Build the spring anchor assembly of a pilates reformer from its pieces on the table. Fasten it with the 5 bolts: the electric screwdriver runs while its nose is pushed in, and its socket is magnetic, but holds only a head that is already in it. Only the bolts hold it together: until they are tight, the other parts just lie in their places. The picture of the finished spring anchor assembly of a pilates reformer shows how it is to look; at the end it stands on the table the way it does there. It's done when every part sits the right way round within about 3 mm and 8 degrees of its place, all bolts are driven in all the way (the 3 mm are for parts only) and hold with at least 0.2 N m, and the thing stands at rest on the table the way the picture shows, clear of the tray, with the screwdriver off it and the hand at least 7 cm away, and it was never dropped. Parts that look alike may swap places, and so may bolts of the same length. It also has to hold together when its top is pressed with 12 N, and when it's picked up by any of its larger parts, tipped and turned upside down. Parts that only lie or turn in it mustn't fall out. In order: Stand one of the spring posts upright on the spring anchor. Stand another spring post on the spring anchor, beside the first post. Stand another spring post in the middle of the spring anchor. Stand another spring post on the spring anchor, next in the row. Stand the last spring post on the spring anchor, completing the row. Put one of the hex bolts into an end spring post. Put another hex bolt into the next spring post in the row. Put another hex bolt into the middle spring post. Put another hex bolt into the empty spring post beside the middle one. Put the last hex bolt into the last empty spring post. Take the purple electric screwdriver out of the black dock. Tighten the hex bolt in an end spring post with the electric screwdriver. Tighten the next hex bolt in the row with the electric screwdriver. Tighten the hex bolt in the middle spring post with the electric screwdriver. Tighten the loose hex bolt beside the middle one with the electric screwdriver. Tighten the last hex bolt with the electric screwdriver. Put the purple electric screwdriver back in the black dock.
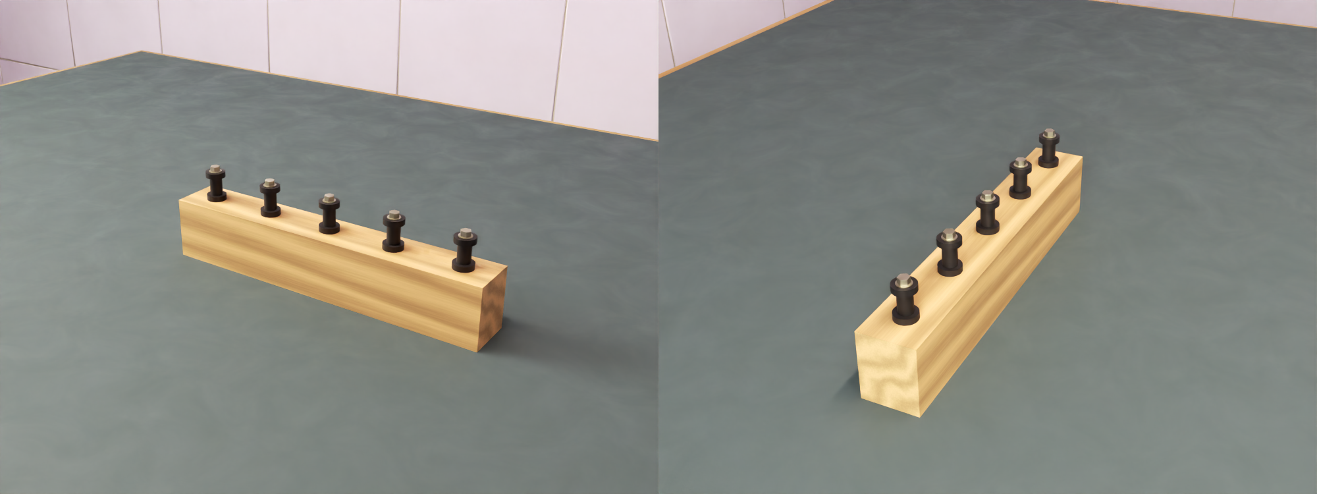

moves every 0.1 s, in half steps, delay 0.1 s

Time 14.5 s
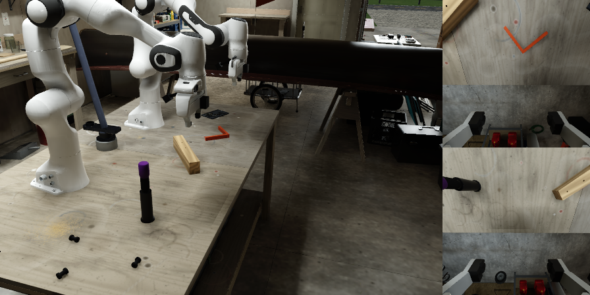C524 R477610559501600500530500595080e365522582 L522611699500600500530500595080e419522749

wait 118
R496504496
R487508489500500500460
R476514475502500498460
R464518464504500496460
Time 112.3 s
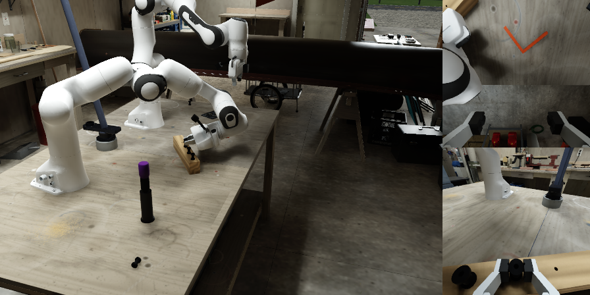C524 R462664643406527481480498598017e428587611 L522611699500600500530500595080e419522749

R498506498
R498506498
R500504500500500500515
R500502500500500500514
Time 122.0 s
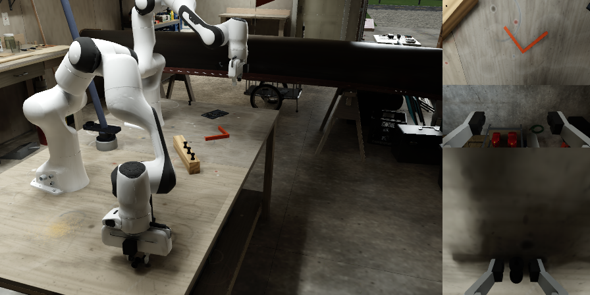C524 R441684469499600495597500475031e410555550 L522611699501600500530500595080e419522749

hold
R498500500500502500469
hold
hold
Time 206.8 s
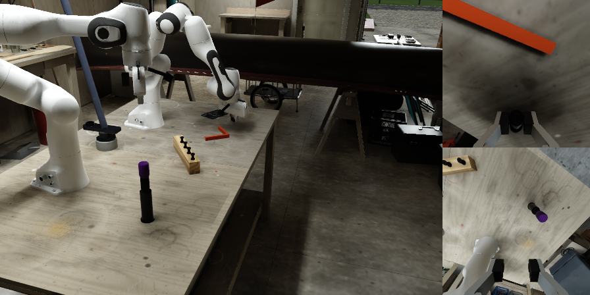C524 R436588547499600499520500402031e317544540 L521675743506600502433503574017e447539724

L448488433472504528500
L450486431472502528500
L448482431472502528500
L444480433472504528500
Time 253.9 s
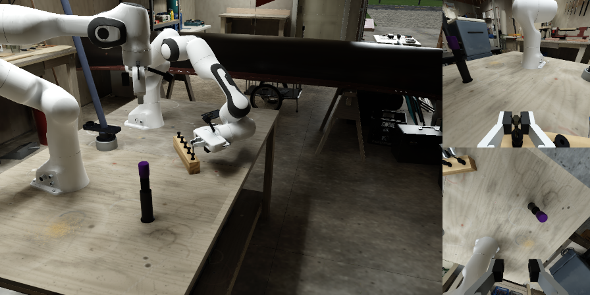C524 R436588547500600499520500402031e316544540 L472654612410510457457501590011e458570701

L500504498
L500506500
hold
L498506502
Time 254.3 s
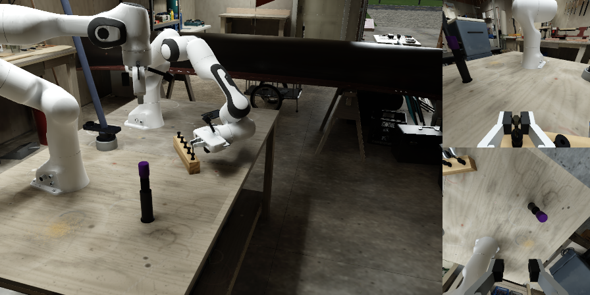C524 R436588547500600499520500402031e316544540 L472654612410510457457501590011e458571701

hold
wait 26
L500502502
L500498502
L500496500
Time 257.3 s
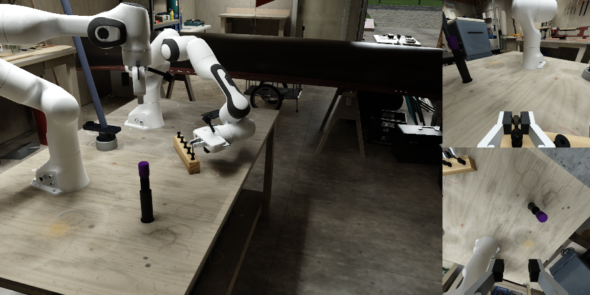C524 R436588547500600499520500402031e316544540 L472654612410510457457502590011e458571701

L500496500
L500500500
hold
L500502500
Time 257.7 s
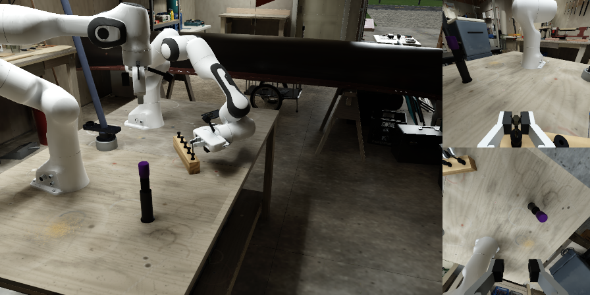C524 R436588547500600499520500402031e316544540 L472654612410510457457501590011e458570701

L500502500
L500504500
L500504502
L500506502
hold
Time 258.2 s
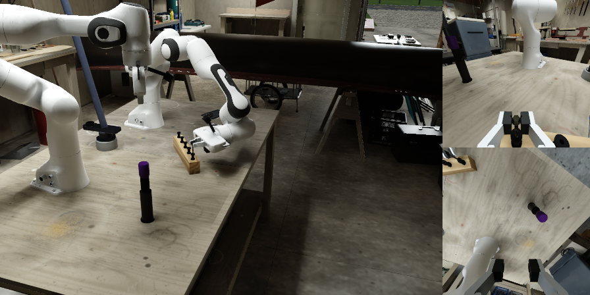C524 R436588547500600499520500402031e316544540 L472654612410510457457501590011e458571701

hold
L500504502502500500500
hold
hold
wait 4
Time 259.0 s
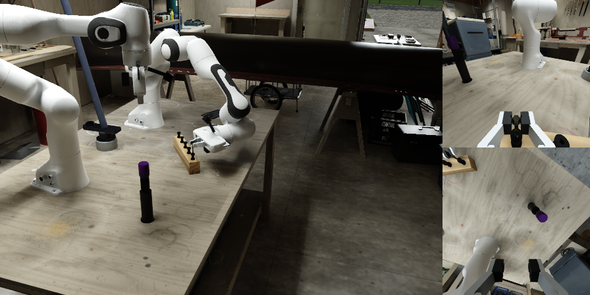C524 R436588547500600499520500402031e316544540 L472654612410510457457501590011e458571701

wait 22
L500506502
L500508502
L500510502
L500514502
L500516502
L500500502
hold
L500500500500500500500
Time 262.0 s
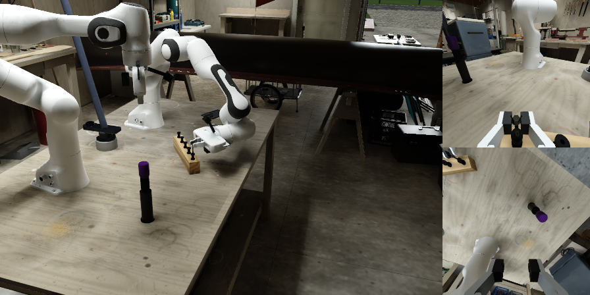C524 R436588547500600499520500402031e316544540 L472654612410510457457501590011e458570701

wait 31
L500502500
L500504500
L500508500
L502510500
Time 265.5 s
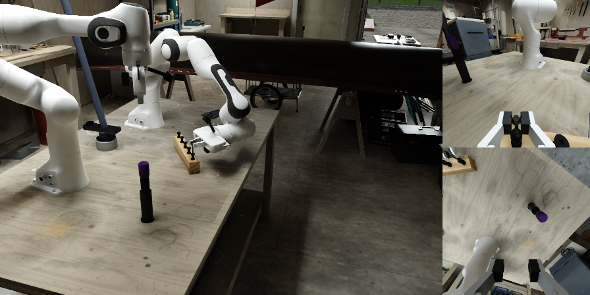C524 R436588547500600499520500402031e316544540 L472654612410510457457501590011e458571701

L500500500
hold
hold
hold
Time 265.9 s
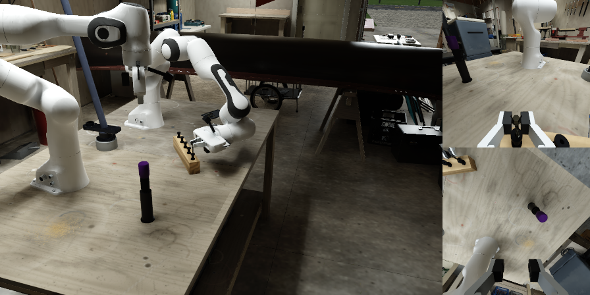C524 R436588547500600499520500402031e316544540 L472654612410510457457501590011e458571701

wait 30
L502502500
L502504500
L500506502
L500510502
L500514502
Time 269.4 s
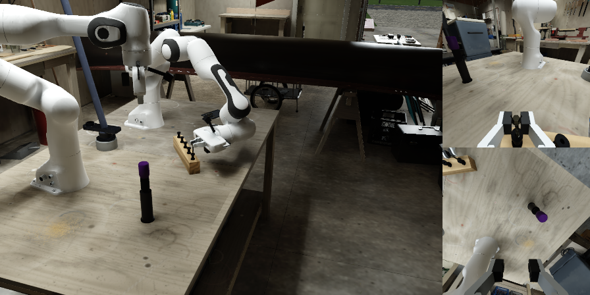C524 R436588547500600499520500402031e316544540 L472654612410509457457501590011e459571701

L500500500
hold
hold
hold
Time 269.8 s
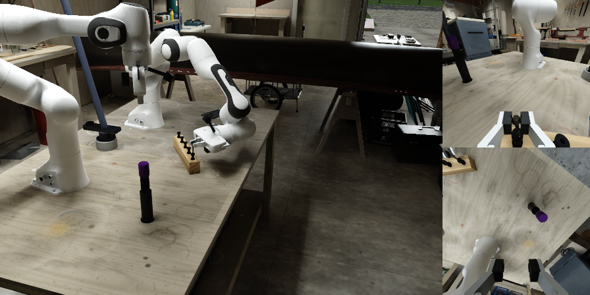C524 R436588547500600499520500402031e316544540 L472654612410510457457501590011e459571701

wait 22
L500502502
L502504502
L502508500
L502510500
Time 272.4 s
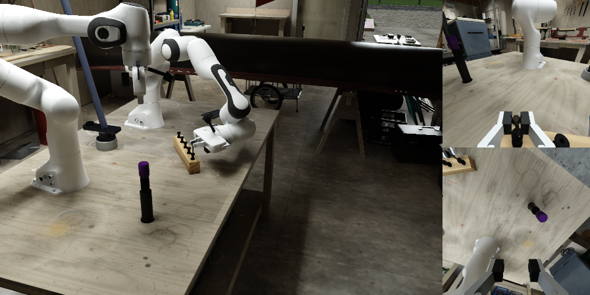C524 R436588547500600499520500402031e316544540 L472654612410510457457501590011e459571701

L500500500500500500500
hold
hold
hold
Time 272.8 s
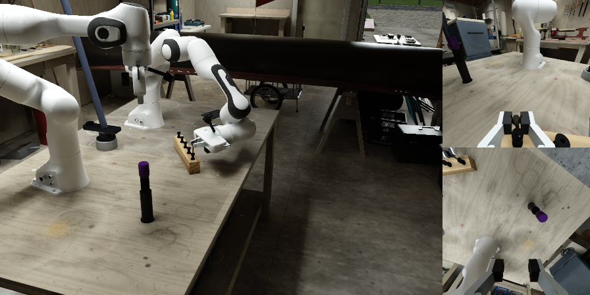C524 R436588547500600499520500402031e316544540 L472654612410509457457501590010e459571701

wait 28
L502502500502500500500
L502504498
L502506498
L500510500
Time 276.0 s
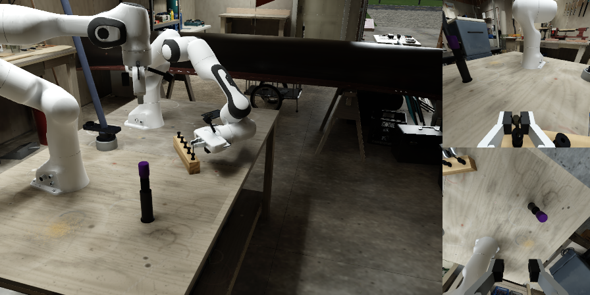C524 R436588547500600499520500402031e316544540 L472654612410509457457501590010e459572701

L500500500
hold
hold
hold
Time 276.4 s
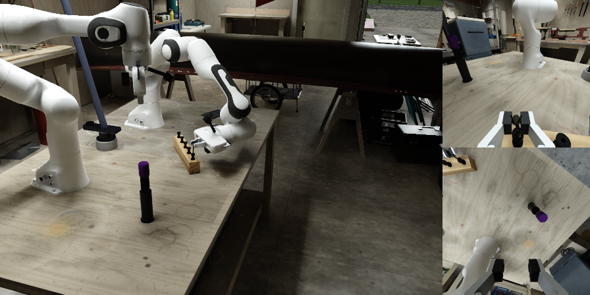C524 R436588547500600499520500402031e316544540 L472654612410510457457501590010e459572701

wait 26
L500500500498500498500
L500502500496500494500
L502506500496500492500
L502510500498500494500
L500514500
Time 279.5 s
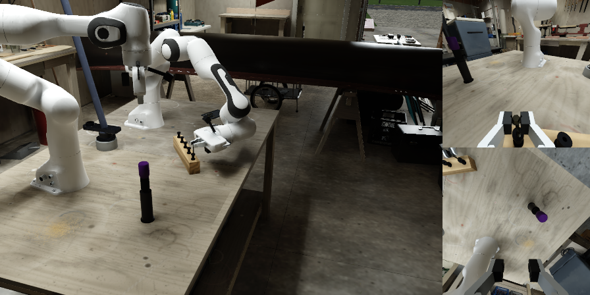C524 R436588547500600499520500402031e316544540 L473654612410511457457504590010e458571701

L500500502
hold
hold
hold
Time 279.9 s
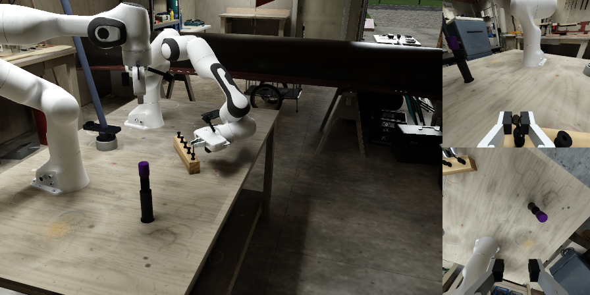C524 R436588547500600499520500402031e316544540 L473654612411513457457505590010e458570701

L500500498500500502500
hold
hold
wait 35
L500500502498500498500
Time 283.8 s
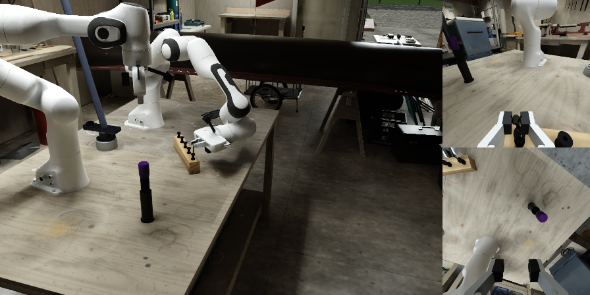C524 R436588547500600499520500402031e316544540 L473654612411512457457504590010e459571701

L500502502490500495500
L502504502483500491500
L502508502490500493500
L500510502
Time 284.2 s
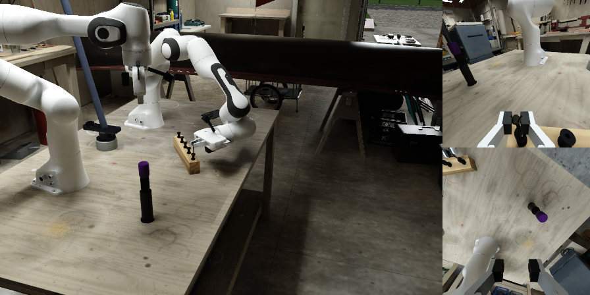C524 R436588547500600499520500402031e316544540 L473654612411512456458514589010e459570702

L500500500500500500500
hold
hold
hold
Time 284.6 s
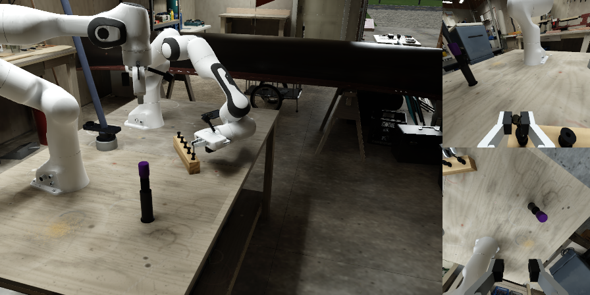C524 R436588547500600499520500402031e316544540 L473654612411512456457514589010e459570702

hold
hold
hold
hold
hold
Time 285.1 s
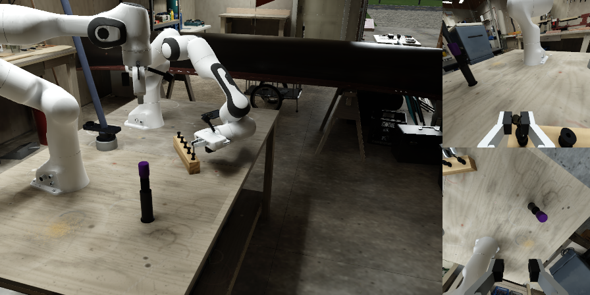C524 R436588547500600499520500402031e316544540 L473654612411512456458514589010e459570702

hold
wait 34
L500502504494500498500
L504502506486500497500
L504506504488500499500
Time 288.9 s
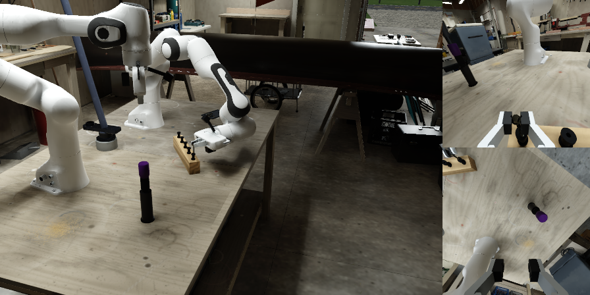C524 R436588547500600499520500402031e316544540 L473654612411512456458516589010e459570702

L502510502
L502514500
L500500502
hold
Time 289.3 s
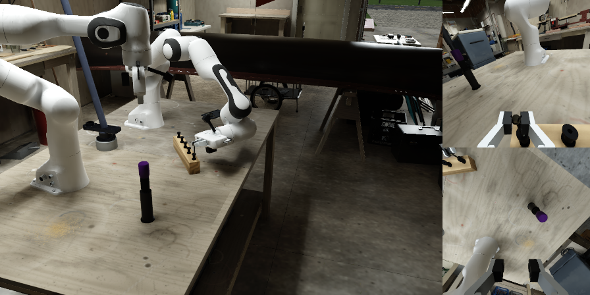C524 R436588547500600499520500402031e316544540 L474655612411509455458522588010e460571702

hold
hold
hold
hold
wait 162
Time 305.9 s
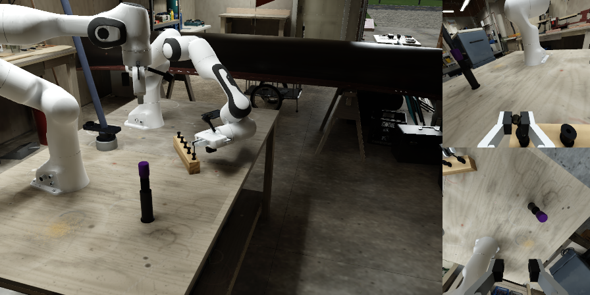C524 R436588547500600499520500402031e316544540 L473654613411510455458521588010e460571702

hold
R500502504
R501508512500502500500 L502498500
R501516522500504500540 L502496500
R502524534500510502540 L502496500
R505530544502520502540 L500494498
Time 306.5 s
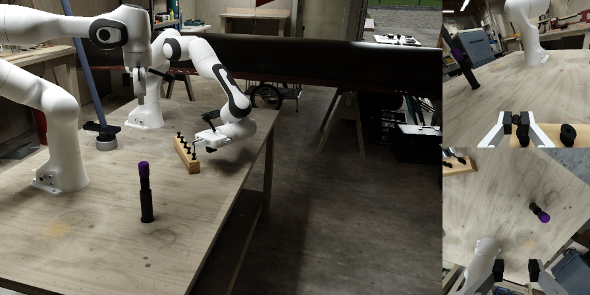C524 R436590549500600499518499402031e317544540 L474654613411510455458521588010e460571702

R507534550502528502540
R507534550502532504529 L498496500498500500500
R505532550502534504500 L498498500496500498500
R505530548502536502500 L498498498492498497500
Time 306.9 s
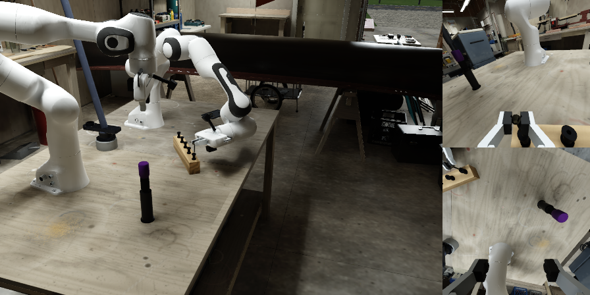C524 R437597559497600501499501400075e320540543 L474653612411510455458522588010e460570703

R505532546502536502500 L498498498490500497500
R503534546502534502500 L498500500492500499500
R503534544502536502500
R503532542502536502500
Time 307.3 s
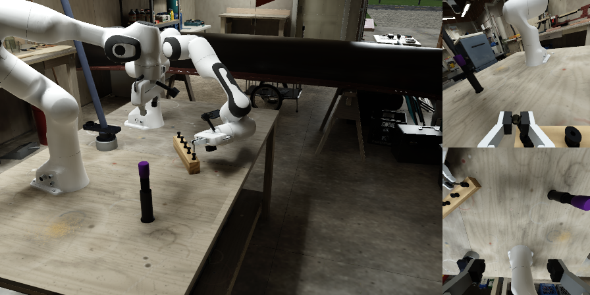C524 R438604570495600503472502404080e323535548 L473653612412509454458528586010e460570703

R503532542504534502500
R503530544504534502500
R503530546502536502500
R503528546502536502500
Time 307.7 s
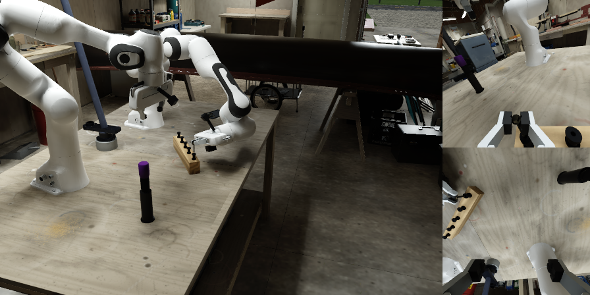C524 R439611579495600506447502415080e327532552 L473653612412508454458528586010e460570703

R501528546504536502500
R501526546504536500500
R501526544502534500500
R501526542502534502500
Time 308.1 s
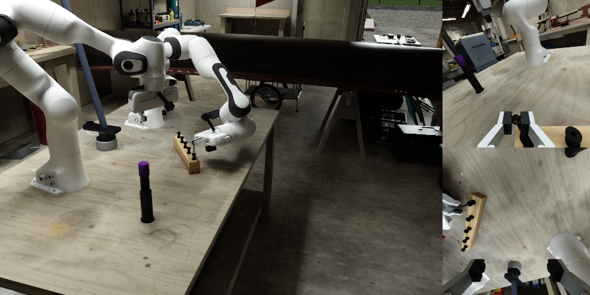C524 R439617589496599509425503434080e331529556 L473653612412508454458528586010e460570703

R503526542504536502500
R505526542504536502500
R503526542502534500500
R501526542502534500500
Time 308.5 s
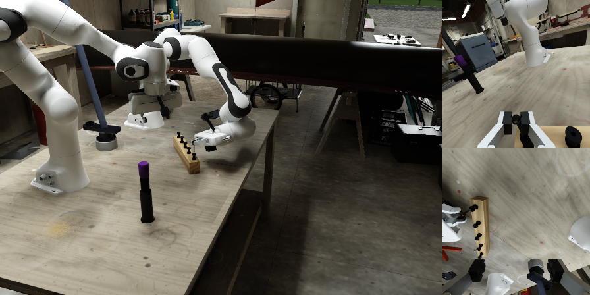C524 R440623599497599512410502457080e336526561 L473653612412508454458528586010e460570703

R500528540504536500500 L498500500500500498500
R502528540504536500500
R502526540502534502500 L500498500
R503524542502534502500
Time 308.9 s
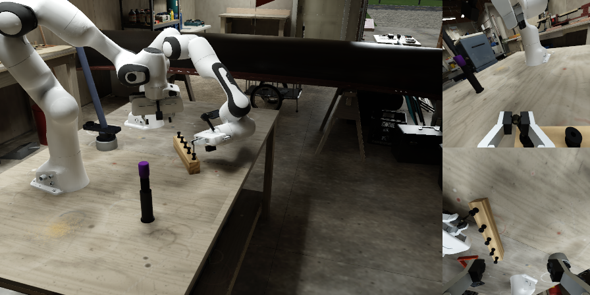C524 R440629608500599514401503484080e341523566 L473653612412509454458529586010e459569703

R502524540504536500500
R502524540504534500500
R502524540502534500500
R502526538502534500500
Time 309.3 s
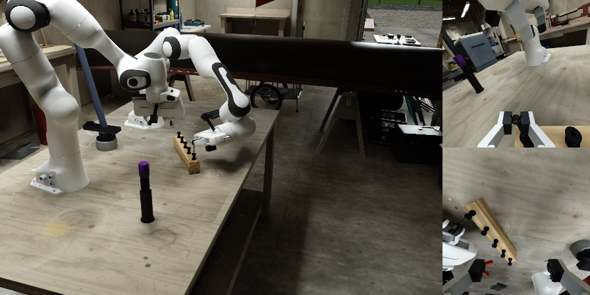C524 R441635617503599516401501511080e347522572 L473653612412509454458529586010e459569703

R500526536504534500500
R500524534504530500500
R500522532502524500500
R500522530502516500500
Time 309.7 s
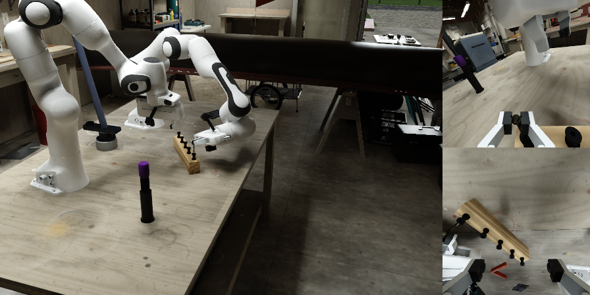C524 R441640625507598516407501536080e353521578 L473653612412509454458529586010e459569703

R500520528502508500500
R501514520500504500500
R501506510
hold
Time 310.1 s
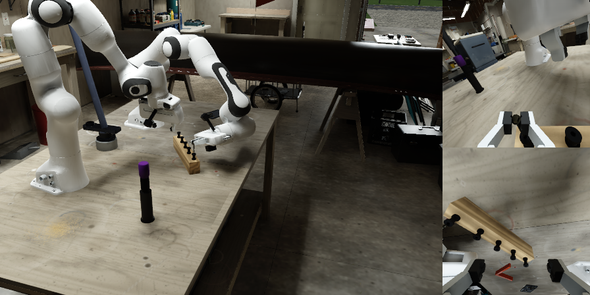C524 R441644631508598516410500544080e358521583 L473653612412509454458529586010e459569703

hold
hold
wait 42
L500502500500500502500
L498504500498500506500
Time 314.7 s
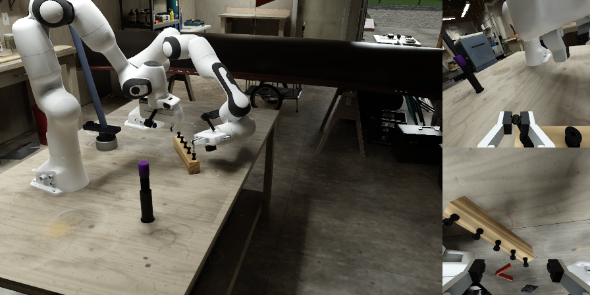C524 R441644631508598516410500544080e358521583 L473653612412509454458529586010e459569703

L498506500
L500506500
hold
L500502500
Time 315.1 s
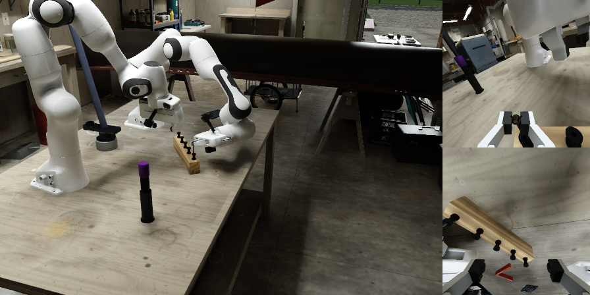C524 R441644631508598516410500544080e358521583 L473654612411506454457528586010e460571703

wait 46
L500502500
hold
L500502498
L500502498
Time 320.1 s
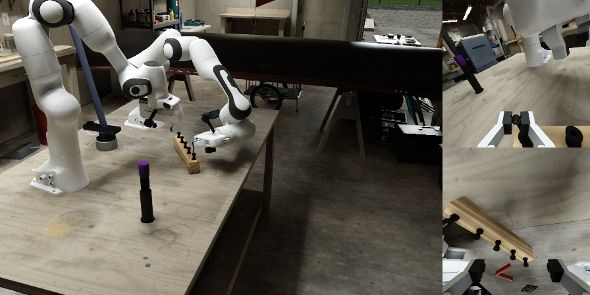C524 R441644631508598516410500544080e358521583 L473654612411507454457528586010e460571703

hold
hold
hold
L502502502
hold
